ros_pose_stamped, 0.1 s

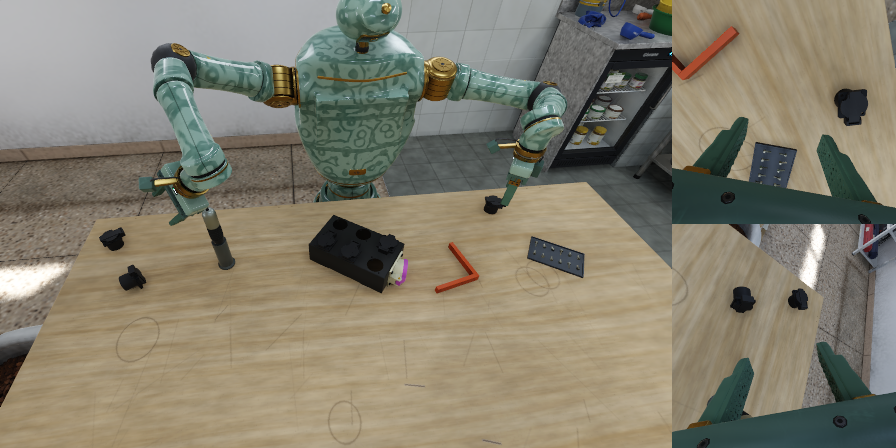R 484 -509 257, -28 -65 -70, -65 -41 64, 65. L 445 369 179, 0 0 -100, -81 59 0, 71. Base. Camera 1100 -197 797, -69 9 -72, 12 99 1
right_pose: {position: {x: 0.4839, y: -0.5090, z: 0.2567}, orientation: {x: 0.839, y: -0.385, z: 0.008, w: 0.384}}
right_gripper: {position: 0.0652}
left_pose: {position: {x: 0.4451, y: 0.3687, z: 0.1787}, orientation: {x: 0.451, y: -0.892, z: -0.001, w: 0.000}}
left_gripper: {position: 0.0711}
base: {forward: 0.0000, left: 0.0000, turn_left: 0.000}

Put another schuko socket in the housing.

right_pose: {position: {x: 0.4853, y: -0.5471, z: 0.2674}, orientation: {x: 0.903, y: -0.225, z: -0.033, w: 0.364}}
left_pose: {position: {x: 0.4457, y: 0.3689, z: 0.1782}, orientation: {x: 0.451, y: -0.892, z: -0.001, w: 0.000}}
base: {forward: 0.0001, left: 0.0001, turn_left: 0.000}
